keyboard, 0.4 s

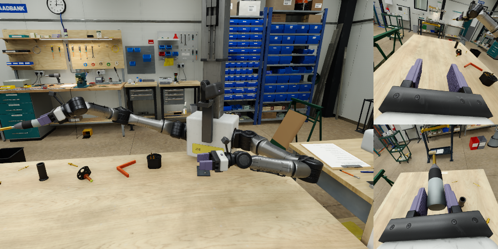R -699 306 1004, -89 32 -31, -33 1 94, 37. L 57 434 813, -99 -1 -10, -10 0 99, 56. Base. Camera 689, 0 32 95, 100 1 0

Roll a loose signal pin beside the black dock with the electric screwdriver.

R> a44 f45 w59 e8 x37
